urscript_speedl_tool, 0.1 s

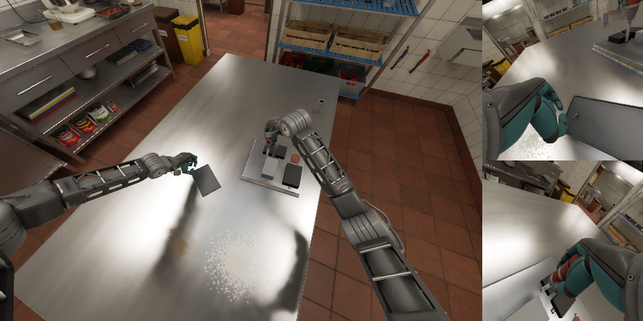R 129 562 453, -1 100 -2, -20 2 98, 27, tips 17 23 124, 24 64 125, 5 66 126, -10 43 56. L -227 686 374, 24 97 -5, -27 2 -96, 2, tips 17 -35 106, 18 -60 108, 6 -44 74, -10 -40 66. Base. Head 0 58. Camera 1476, 0 85 52, 100 0 0

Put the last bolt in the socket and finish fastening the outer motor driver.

speedl(in_tool([-0.005, -0.009, -0.043, 0.00, 0.00, 0.00]), a=5) # right
rq_move(225) # right
set_thumb([-0.006, -0.010, -0.003]) # right
set_index([0.000, 0.000, 0.000]) # right
set_middle([0.000, 0.000, 0.000]) # right
set_ring([0.000, 0.000, 0.000]) # right
speedl(in_tool([0.000, 0.000, 0.000, 0.00, 0.00, 0.00]), a=5) # left
rq_move(250) # left
set_thumb([0.000, 0.000, 0.000]) # left
set_index([0.000, 0.000, 0.000]) # left
set_middle([0.000, 0.000, 0.000]) # left
set_ring([0.000, 0.000, 0.000]) # left
set_base([0.000, 0.000, 0.00])
set_head([0.00, 0.00])
